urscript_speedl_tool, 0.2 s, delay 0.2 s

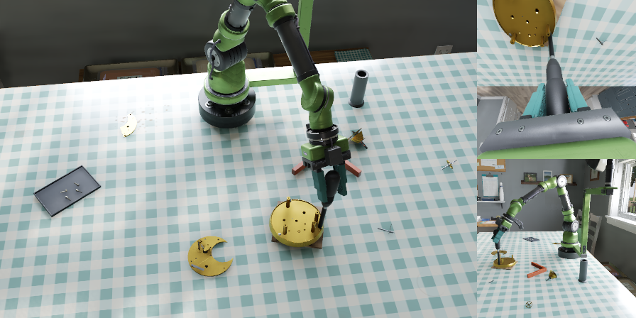R 205 1035 781, 19 83 -52, 92 3 39, 39. Camera 1974, 0 76 65, 100 0 0

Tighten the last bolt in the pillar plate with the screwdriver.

speedl(in_tool([-0.047, 0.000, -0.067, 0.00, 0.00, 0.00]), a=5)
rq_move(255)
